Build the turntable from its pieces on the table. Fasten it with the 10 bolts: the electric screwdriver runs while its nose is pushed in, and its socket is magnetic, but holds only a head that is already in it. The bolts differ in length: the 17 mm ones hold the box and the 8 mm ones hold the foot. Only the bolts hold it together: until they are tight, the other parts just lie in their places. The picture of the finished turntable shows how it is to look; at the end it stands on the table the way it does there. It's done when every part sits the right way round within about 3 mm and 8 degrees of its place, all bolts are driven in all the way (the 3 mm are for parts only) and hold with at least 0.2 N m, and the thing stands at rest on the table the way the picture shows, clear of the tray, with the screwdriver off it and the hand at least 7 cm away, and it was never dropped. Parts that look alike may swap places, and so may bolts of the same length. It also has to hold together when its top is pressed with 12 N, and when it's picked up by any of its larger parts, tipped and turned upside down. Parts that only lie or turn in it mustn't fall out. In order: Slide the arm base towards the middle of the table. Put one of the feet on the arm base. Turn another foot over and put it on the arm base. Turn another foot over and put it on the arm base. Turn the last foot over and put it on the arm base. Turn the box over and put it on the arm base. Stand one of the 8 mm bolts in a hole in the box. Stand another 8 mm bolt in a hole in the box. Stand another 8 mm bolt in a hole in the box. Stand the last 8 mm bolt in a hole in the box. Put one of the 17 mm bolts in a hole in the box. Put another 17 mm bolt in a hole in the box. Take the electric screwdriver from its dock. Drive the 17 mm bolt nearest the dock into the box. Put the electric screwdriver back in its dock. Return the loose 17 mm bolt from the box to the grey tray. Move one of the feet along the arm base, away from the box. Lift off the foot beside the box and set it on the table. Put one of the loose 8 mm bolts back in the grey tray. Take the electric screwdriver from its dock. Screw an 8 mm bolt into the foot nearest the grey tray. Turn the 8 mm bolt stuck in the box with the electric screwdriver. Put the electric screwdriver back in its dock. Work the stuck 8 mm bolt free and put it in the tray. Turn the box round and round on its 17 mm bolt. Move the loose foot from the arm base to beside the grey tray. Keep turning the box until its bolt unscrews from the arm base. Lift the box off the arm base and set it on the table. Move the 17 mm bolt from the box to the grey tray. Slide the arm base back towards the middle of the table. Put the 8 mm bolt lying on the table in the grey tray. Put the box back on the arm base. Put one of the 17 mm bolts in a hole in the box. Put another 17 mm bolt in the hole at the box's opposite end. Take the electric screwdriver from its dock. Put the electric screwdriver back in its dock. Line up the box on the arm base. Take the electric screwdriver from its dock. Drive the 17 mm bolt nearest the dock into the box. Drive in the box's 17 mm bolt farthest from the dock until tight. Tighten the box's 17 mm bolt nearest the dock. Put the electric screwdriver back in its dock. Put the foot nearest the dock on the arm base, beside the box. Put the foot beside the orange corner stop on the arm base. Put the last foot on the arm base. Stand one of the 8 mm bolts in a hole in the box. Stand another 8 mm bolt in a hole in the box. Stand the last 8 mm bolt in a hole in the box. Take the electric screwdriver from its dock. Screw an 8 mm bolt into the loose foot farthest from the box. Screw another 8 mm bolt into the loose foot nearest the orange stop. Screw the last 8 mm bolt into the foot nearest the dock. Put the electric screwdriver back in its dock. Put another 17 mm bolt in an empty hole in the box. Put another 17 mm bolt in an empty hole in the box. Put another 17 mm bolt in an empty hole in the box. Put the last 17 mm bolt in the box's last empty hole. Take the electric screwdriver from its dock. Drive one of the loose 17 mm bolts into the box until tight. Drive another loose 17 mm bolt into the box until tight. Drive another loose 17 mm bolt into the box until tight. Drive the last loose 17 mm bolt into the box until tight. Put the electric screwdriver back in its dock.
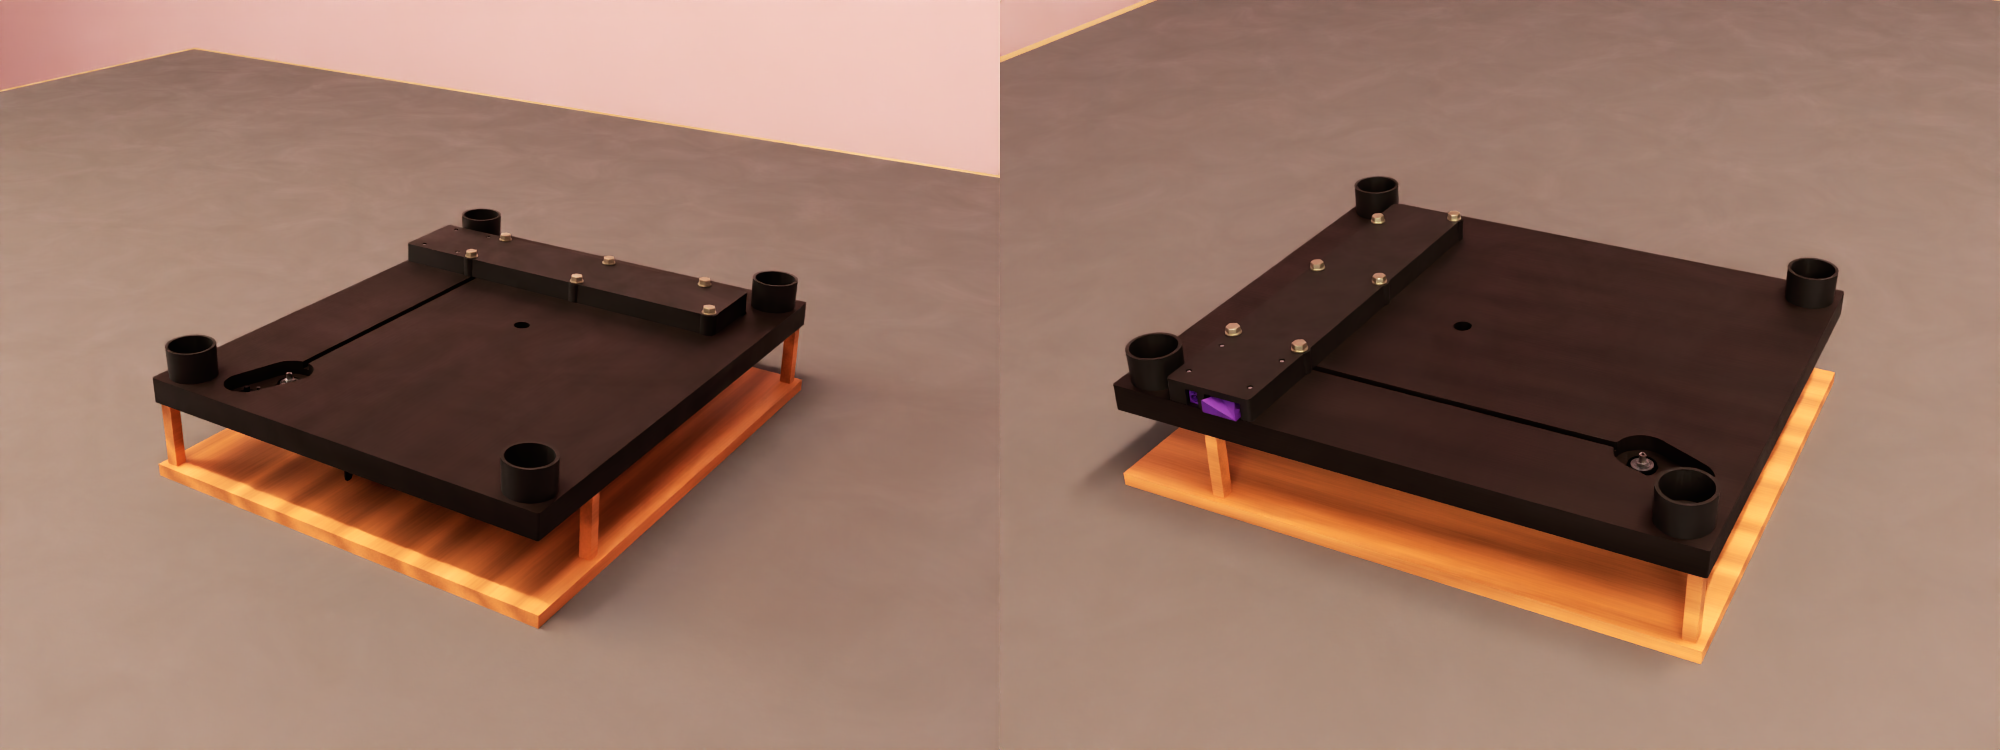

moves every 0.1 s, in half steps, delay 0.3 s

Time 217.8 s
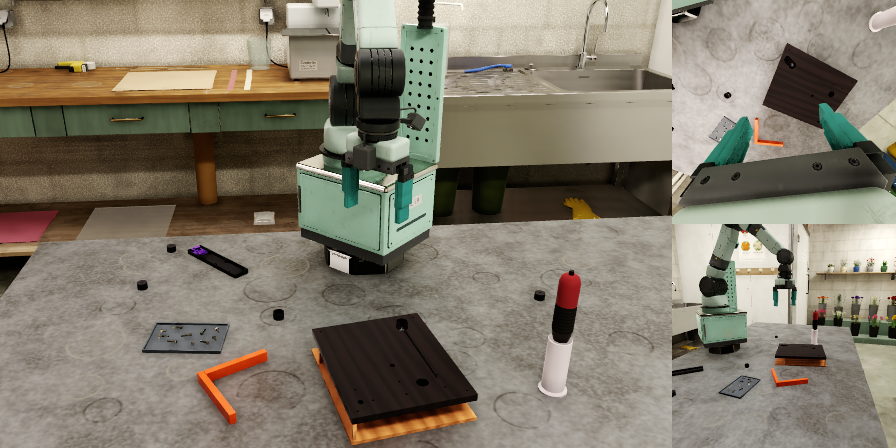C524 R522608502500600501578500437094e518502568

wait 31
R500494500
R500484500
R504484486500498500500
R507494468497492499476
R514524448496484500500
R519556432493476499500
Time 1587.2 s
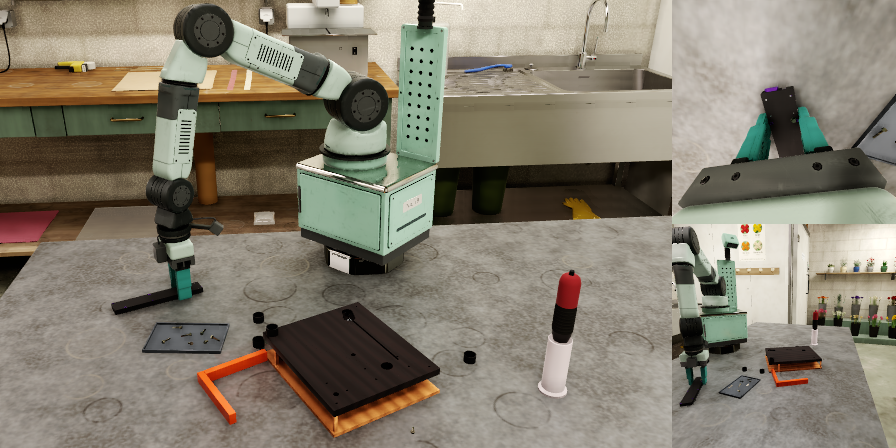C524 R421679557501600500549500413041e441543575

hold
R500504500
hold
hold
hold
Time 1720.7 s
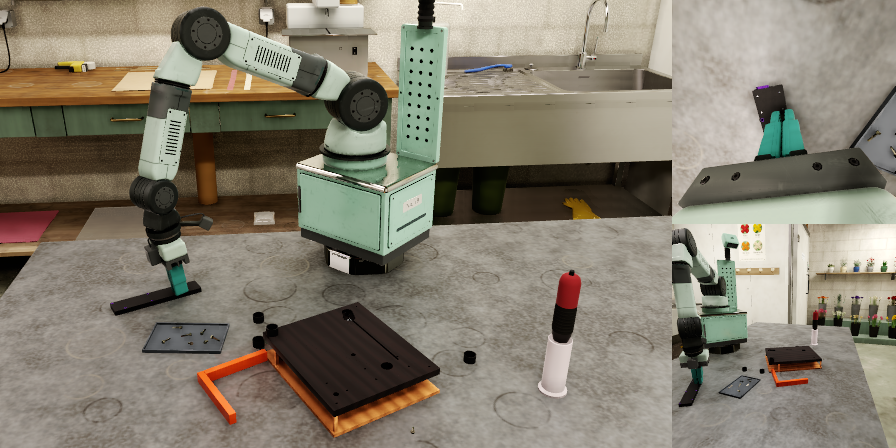C524 R421677555512599508554500416006e438545577

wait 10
R502508499502500495500
R502508499503500494500
hold
hold
hold
hold
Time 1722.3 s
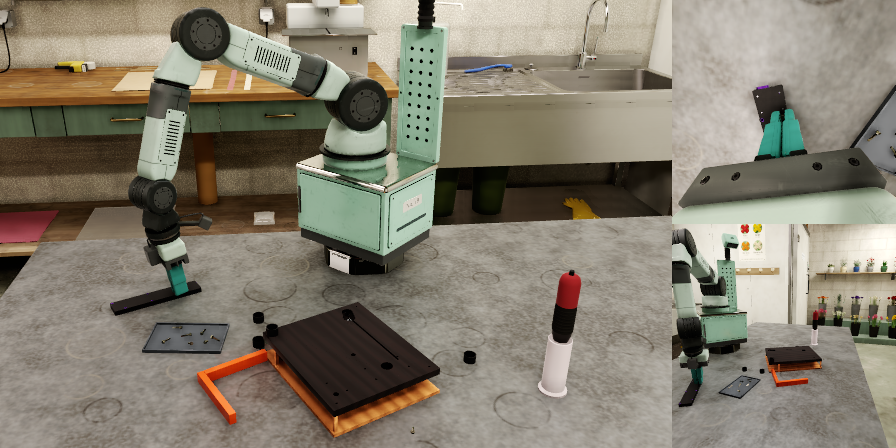C524 R421677555513599508553500415006e438546577

hold
hold
hold
hold
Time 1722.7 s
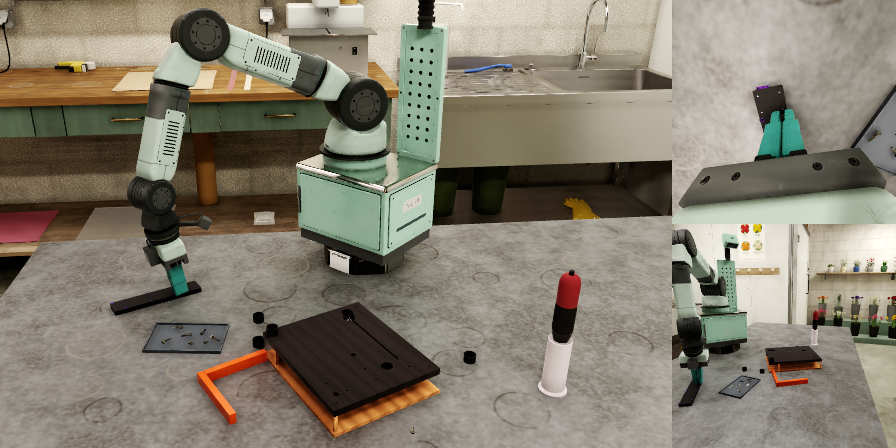C524 R421677555513599509553500415006e438546577

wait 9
R502508499503498496500
R501508497503498494500
hold
R501508497502500495500
hold
hold
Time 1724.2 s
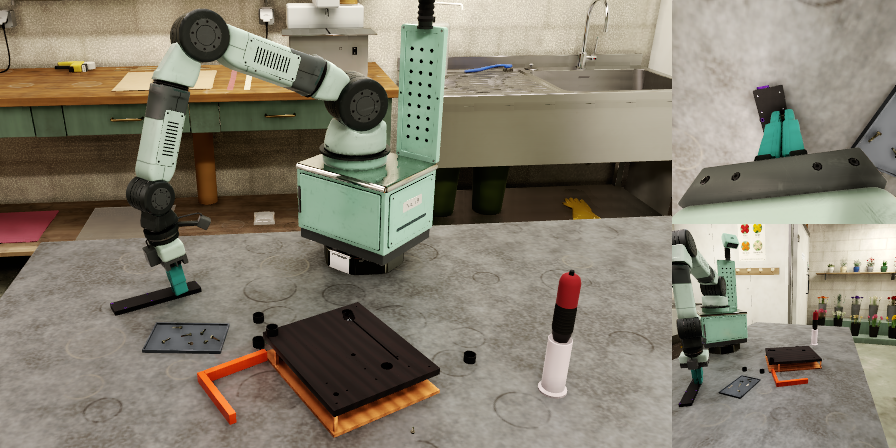C524 R421677555514598510554501416006e438547577

hold
hold
hold
hold
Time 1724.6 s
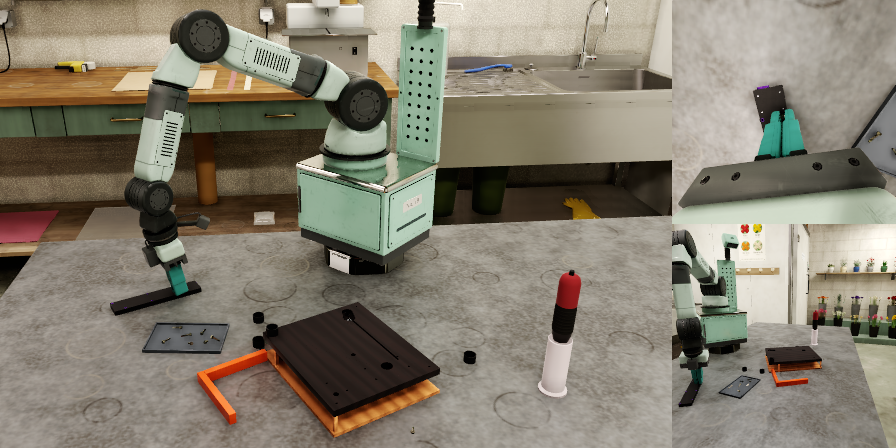C524 R421677555515598510554500416006e438547577

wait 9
R499508498502500495500
R499508498503500494500
hold
hold
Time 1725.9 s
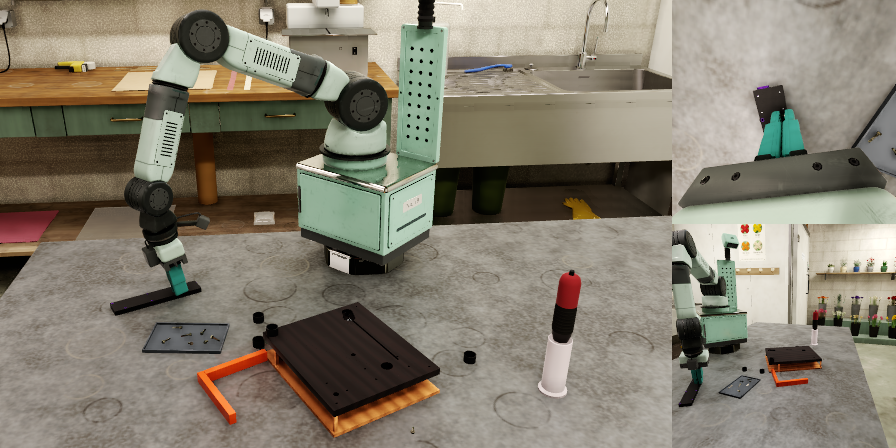C524 R421677555515598510554500416006e438547577

hold
hold
hold
hold
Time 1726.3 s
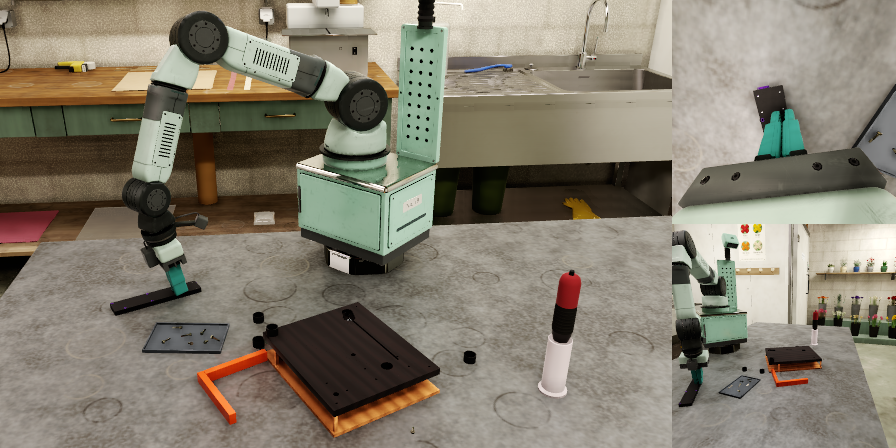C524 R421677555517598511553500415006e437547577

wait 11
R499508498502498495500
R499508498503498494500
R499508498503500494500
hold
hold
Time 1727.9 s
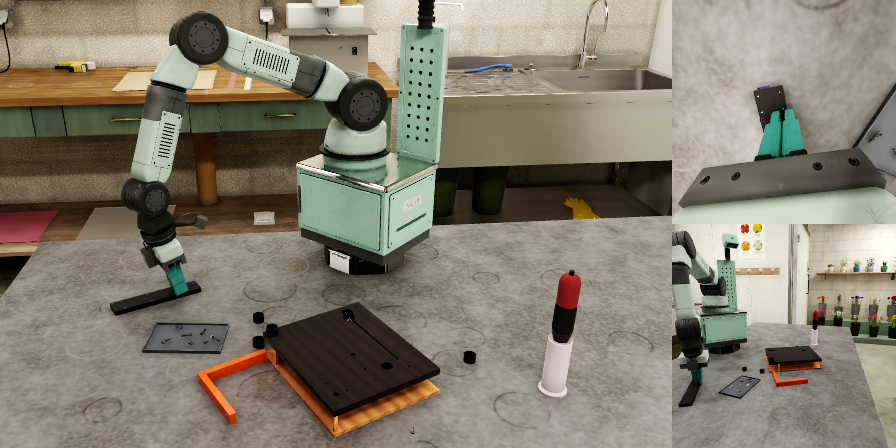C524 R421677555518598512554500416006e437548577

hold
hold
hold
hold
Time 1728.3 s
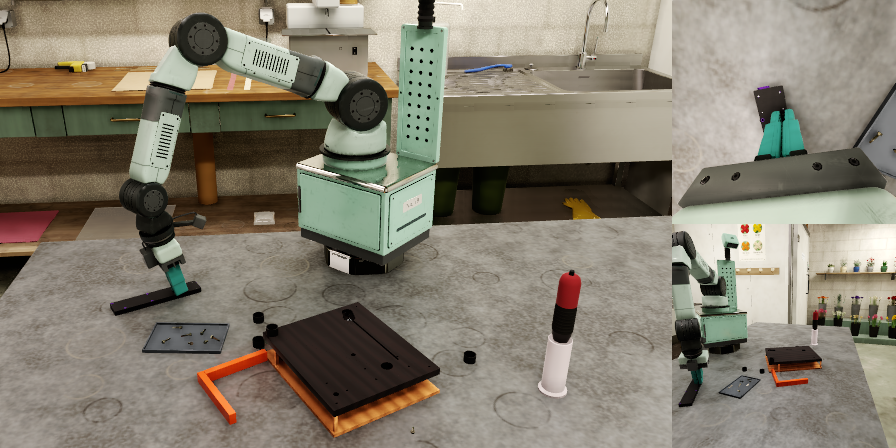C524 R421677555519597513554500416006e437548577

hold
hold
hold
hold
hold
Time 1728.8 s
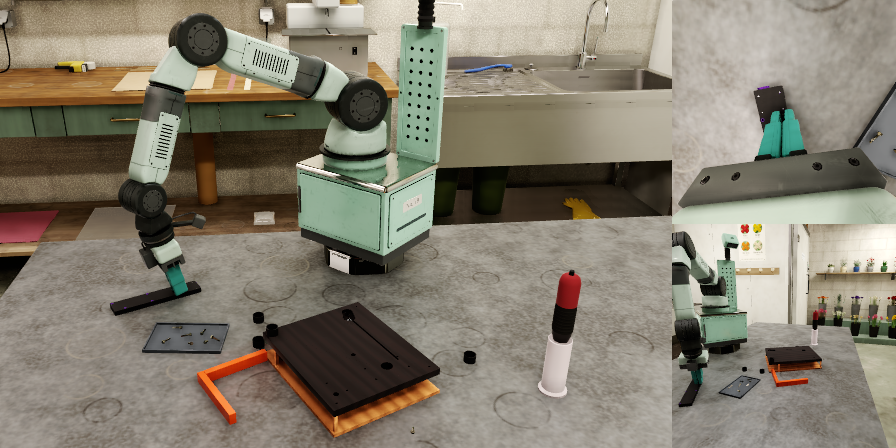C524 R421677555520597513554500416006e437549578

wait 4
R501508497501500497500
R500508500502500495500
hold
hold
R499508498503498496500
hold
R499508498503500496500
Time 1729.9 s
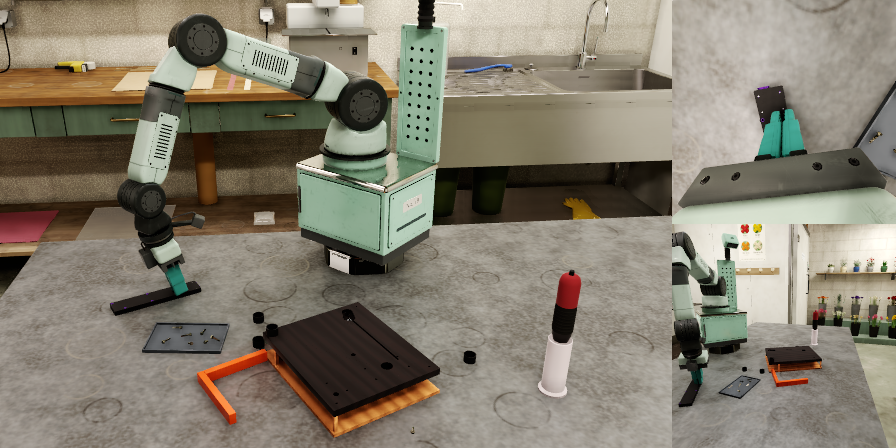C524 R421677555521597513554500416006e436549578

hold
hold
hold
hold
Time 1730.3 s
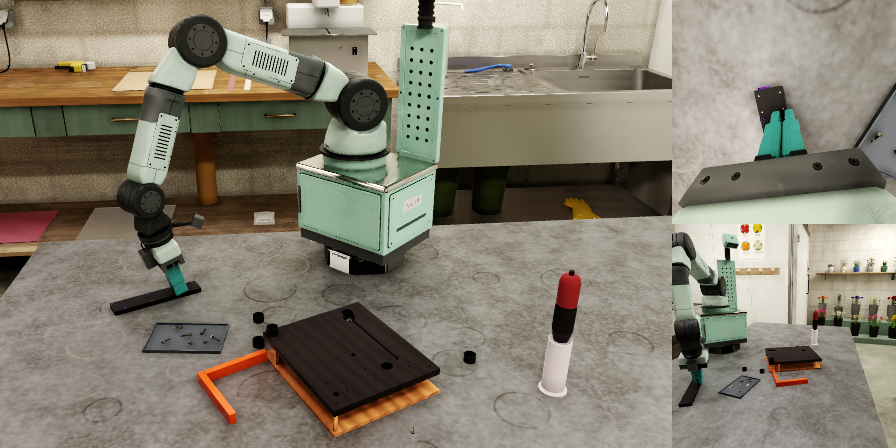C524 R421677555521597514554500416006e437549577

hold
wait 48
R500504500
R500502500499500498516
hold
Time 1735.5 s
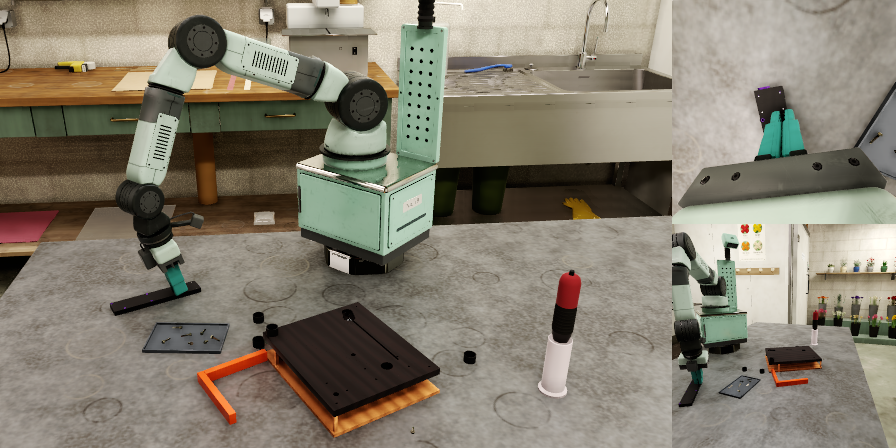C524 R421677555522597514554500416006e436549577

hold
R502502499502500499500
R499502503
hold
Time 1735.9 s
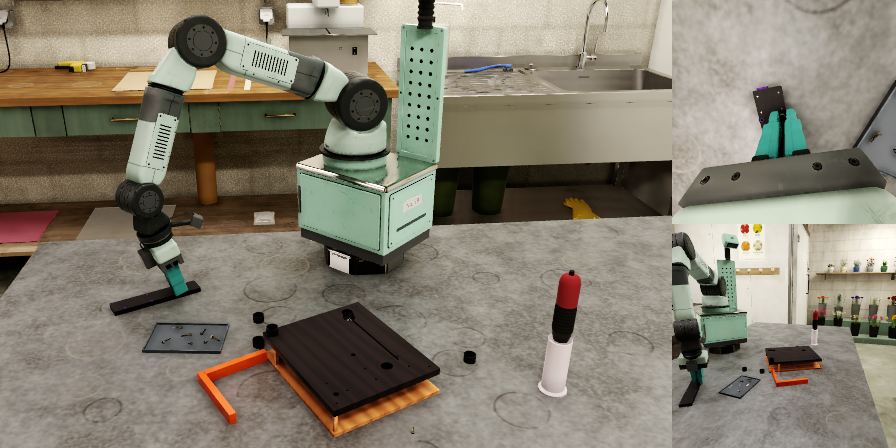C524 R421676555522597513554499416022e436550578

hold
hold
hold
R501500502
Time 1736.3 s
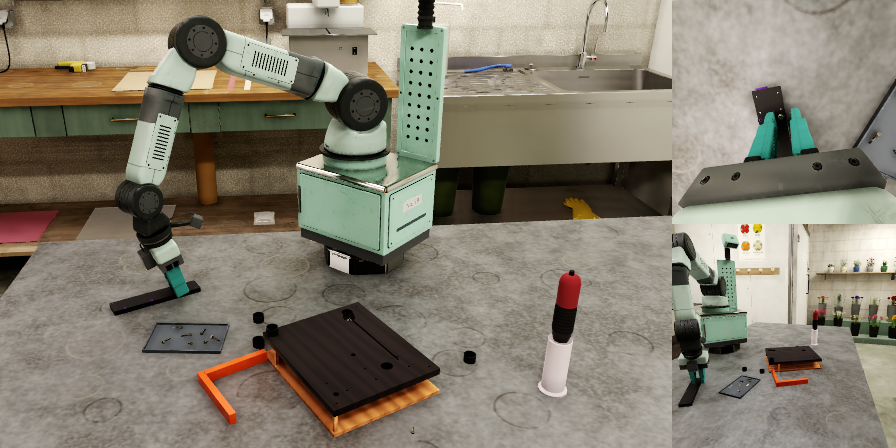C524 R421676555522597514554500416022e436550577

R501496502
R500492500497500506500
R500490500491500512500
R500490500490500515500
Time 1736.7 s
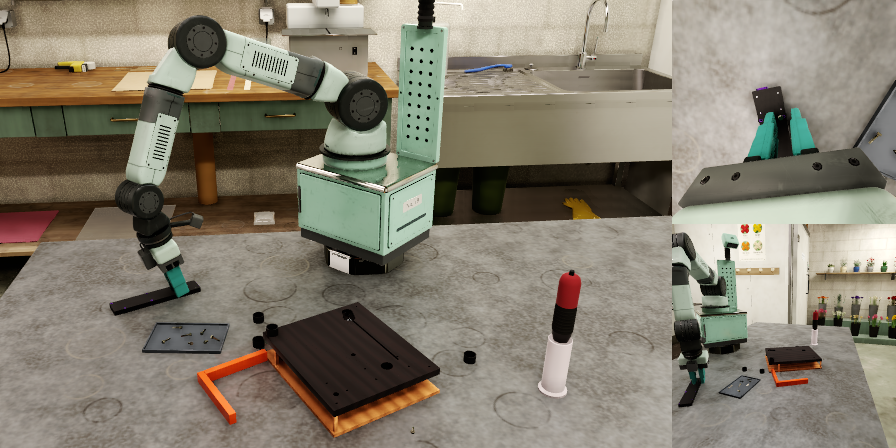C524 R421676555522596514554500416022e436549577

R500490500490500515500
R499488498491500517500
R500488500491500517500
R502490499490500515500
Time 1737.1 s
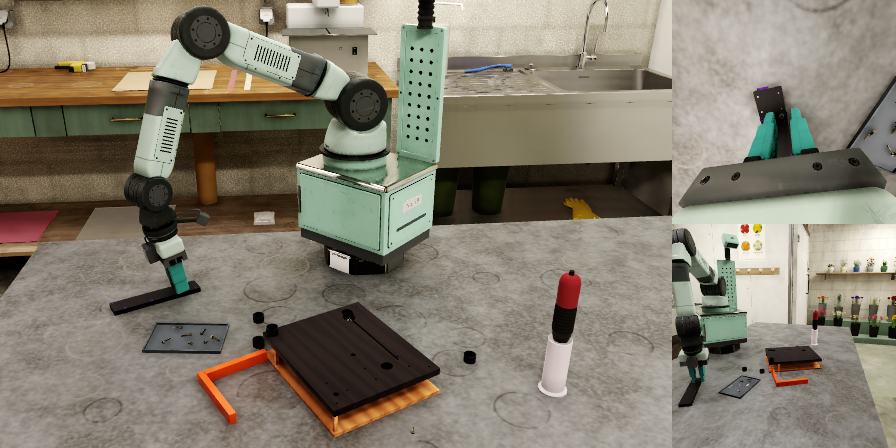C524 R421674555513599508554500416022e439544578

R500490500492500514500
R500494500495500507500
hold
hold
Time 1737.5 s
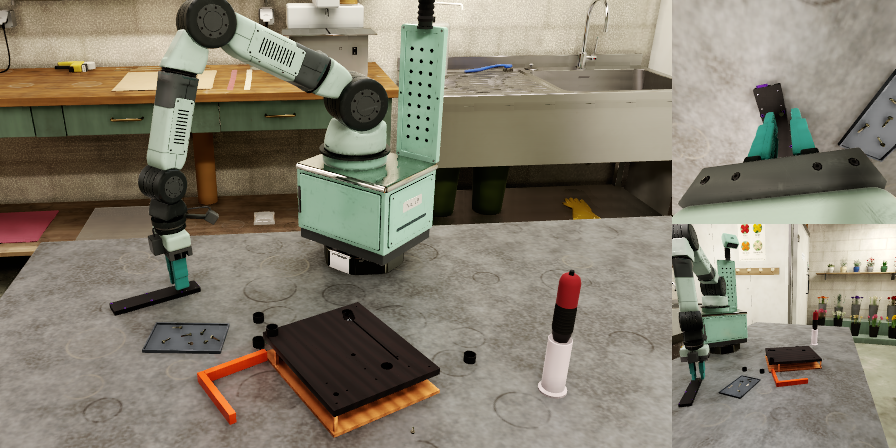C524 R421672555502600502553500416022e443539577

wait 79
R500500500498500501492
R498506501
R496514500498502501500
R496518500500504500500
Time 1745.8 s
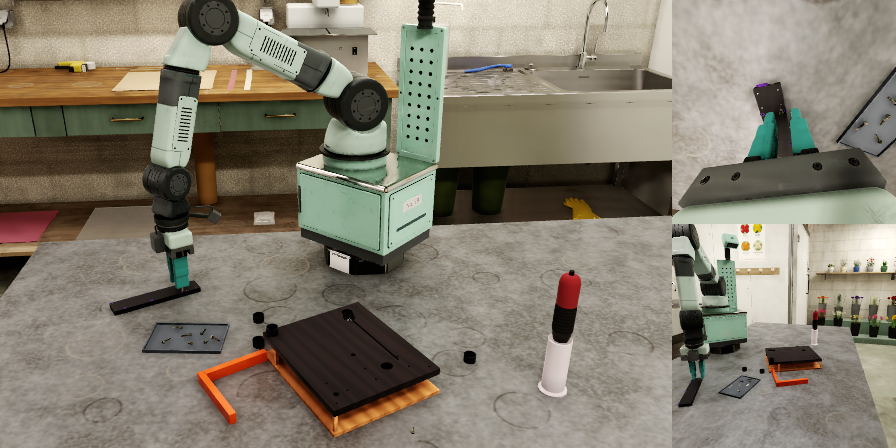C524 R421672555501600500554500416022e443538577

R495516498500504500500
R496514500
R498512501
R500510500
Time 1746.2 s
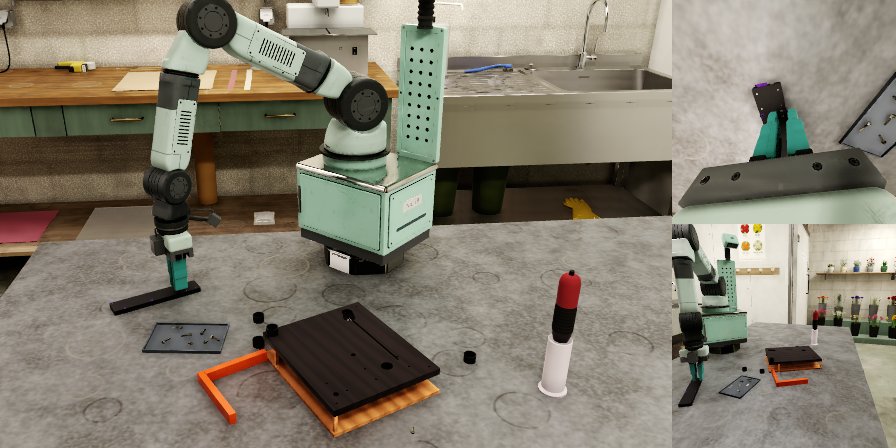C524 R420675555501600500552500415014e442541576

hold
R500504500
R500502500500500500486
hold
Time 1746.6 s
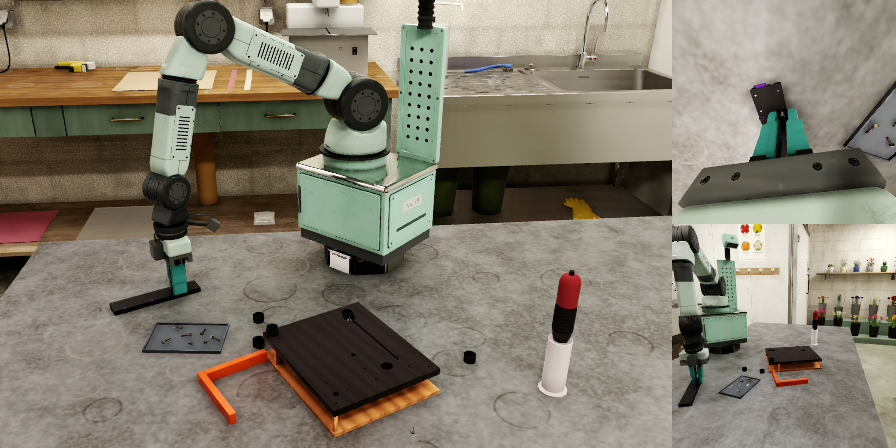C524 R420677555501600500552500414014e441542576

hold
hold
hold
hold
hold
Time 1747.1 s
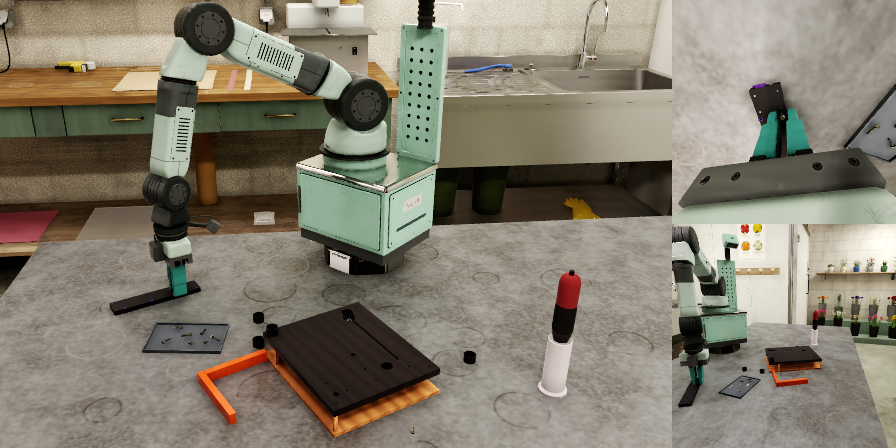C524 R420677555501600500552500414014e441542576

hold
hold
hold
R500500500500500500500
